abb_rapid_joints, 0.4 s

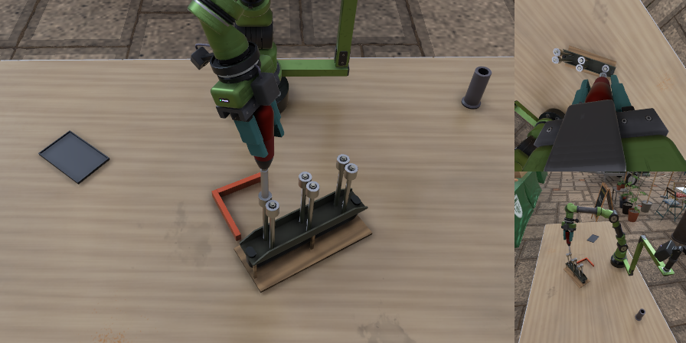R joints 1 18 -6 67 -127 -104 148, 467 29 352, 18 29 -94, 85 -52 0, 39. Camera 1025 34 956, -63 -2 -78, -1 100 -2
MoveAbsJ [0.6,18.2,-5.7,66.9,-127.5,-103.9,148.5], vmax, fine, tool0;
g_MoveTo 38.8;

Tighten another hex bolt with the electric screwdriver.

MoveAbsJ [0.7,18.6,-5.7,65.4,-126.7,-105.7,149.8], vmax, fine, tool0;
g_MoveTo 28.8;
